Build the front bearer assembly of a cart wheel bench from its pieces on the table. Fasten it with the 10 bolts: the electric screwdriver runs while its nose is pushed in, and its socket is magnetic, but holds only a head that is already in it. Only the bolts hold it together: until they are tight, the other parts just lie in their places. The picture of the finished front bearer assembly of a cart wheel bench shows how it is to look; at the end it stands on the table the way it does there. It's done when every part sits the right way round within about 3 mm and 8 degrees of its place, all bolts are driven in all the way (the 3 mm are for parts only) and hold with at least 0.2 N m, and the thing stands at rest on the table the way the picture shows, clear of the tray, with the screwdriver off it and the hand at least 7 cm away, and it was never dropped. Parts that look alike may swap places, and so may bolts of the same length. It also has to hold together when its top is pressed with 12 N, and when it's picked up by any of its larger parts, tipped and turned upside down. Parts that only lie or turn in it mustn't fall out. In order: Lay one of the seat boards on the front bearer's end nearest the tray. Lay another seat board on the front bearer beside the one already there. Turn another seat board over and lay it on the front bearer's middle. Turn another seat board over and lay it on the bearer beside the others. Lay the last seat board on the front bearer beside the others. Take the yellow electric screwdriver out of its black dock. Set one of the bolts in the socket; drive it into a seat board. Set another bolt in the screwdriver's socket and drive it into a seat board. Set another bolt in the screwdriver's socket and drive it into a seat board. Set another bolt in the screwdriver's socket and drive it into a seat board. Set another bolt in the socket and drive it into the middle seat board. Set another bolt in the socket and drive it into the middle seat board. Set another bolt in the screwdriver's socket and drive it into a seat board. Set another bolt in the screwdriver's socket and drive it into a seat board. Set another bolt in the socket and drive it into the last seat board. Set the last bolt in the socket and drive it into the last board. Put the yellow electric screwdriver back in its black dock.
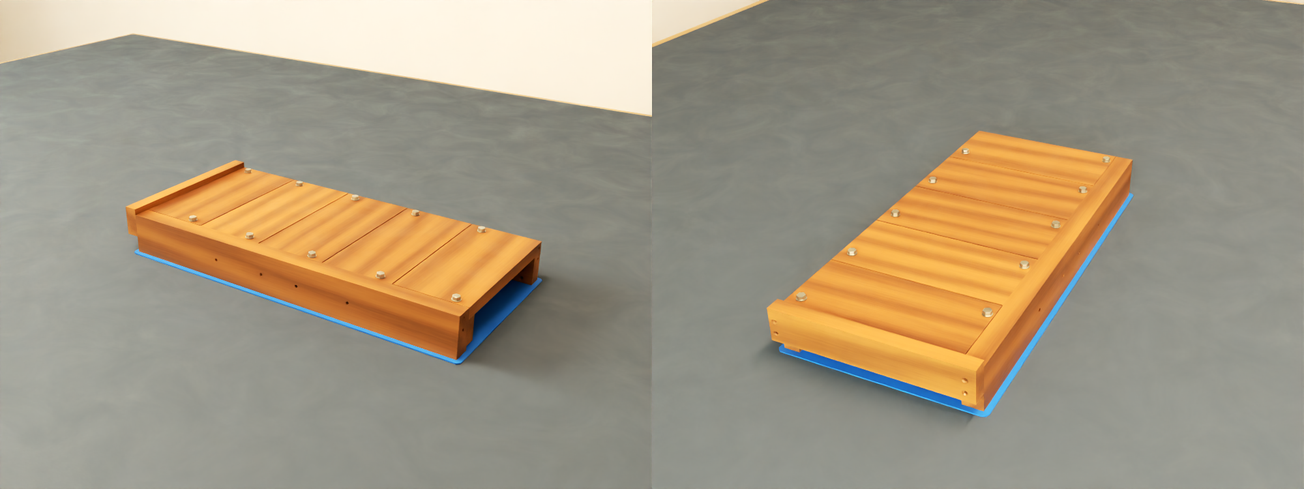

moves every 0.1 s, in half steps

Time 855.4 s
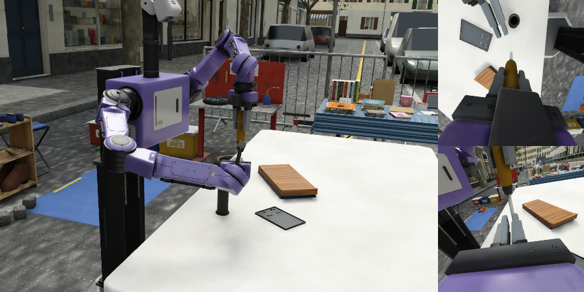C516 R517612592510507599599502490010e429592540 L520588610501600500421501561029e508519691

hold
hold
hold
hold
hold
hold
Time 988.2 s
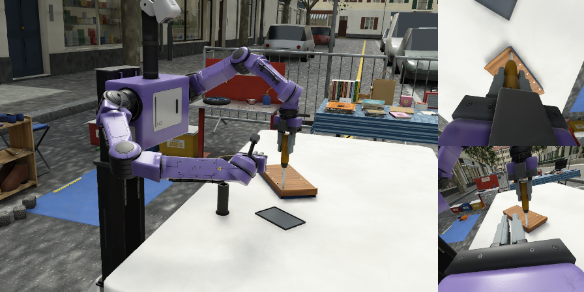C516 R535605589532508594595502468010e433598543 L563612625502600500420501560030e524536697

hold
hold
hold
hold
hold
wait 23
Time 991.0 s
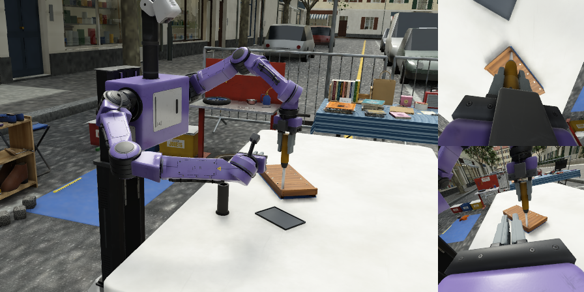C516 R535605589532508594595502468010e433598543 L563612625502600500421501561030e524536697

hold
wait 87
L500508500
L500506500
L500504500
L500500500
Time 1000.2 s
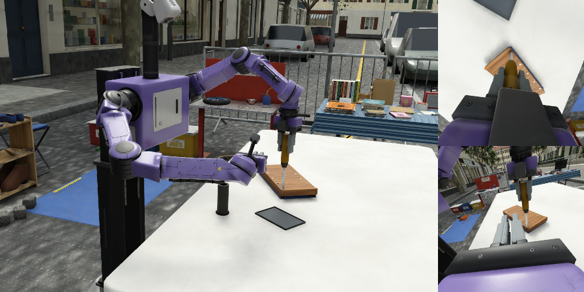C516 R535605589532508594595502468010e433598543 L563611625502600500421501561030e524536697

L500492500
L500480500
L500466500
L499442502e493486508
L497428503
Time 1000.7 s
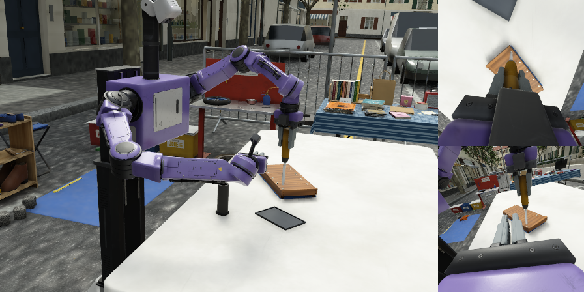C516 R535605589532508594595502468010e433598543 L563605625501600500421501561030e523535698

L499418504
L499416502
L502420501
L500432500
L498448499
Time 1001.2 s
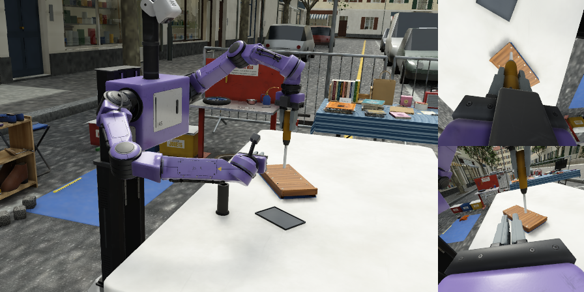C516 R535605589532508594595502468010e433598543 L563589626501600500421501561030e520530698

L499466497
R500500500
L500492500
hold
hold
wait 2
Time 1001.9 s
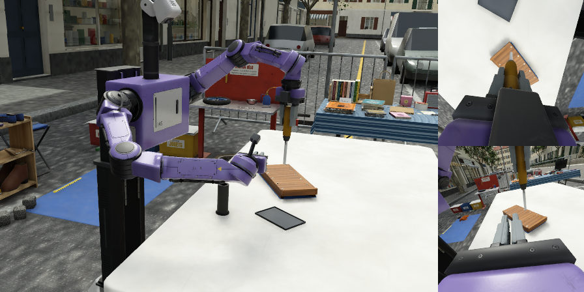C516 R535605589532508594595502468010e433598543 L563586625501600500421501561030e519529697

L500498500
R497500497 L499498496 B500500493
R488500486500504500500 L494498481500504500500 B500500479
R472500463500510500500 L483498456500510500500 B500500460
R454500443500514500500 L471498429500514500500 B500500446
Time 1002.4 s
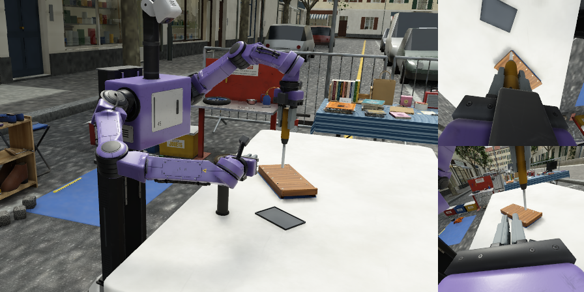C516 R526605577542508590590502457010e423598541 L558586611501600500428501570030e520530689

R445500438501516498500 L460498422501516498500 B500500438
R450498452501512498500 L464498438501512498500 B500500438
B500500446
R501498504500500500500 L501496503498500499500 B500500460
R532498525500494500500 L527498534497494501500 B500500477
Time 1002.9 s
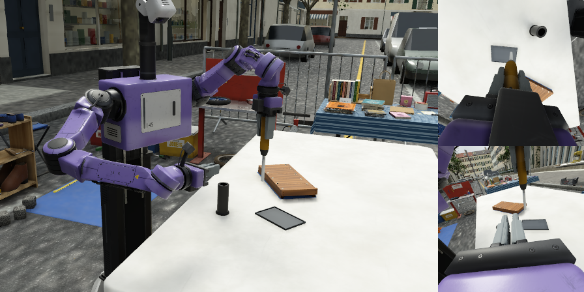C516 R498605553564507577577501436010e386596543 L537586578502600500448501585030e517533660

R554500541500488500500 L545498557499488502500e534482551
R563500546500484500500 L550498565499484502500
R554500541499486502500 L542498558500486500500
R535500528 L525498540
R515498513500496500500 L510496520
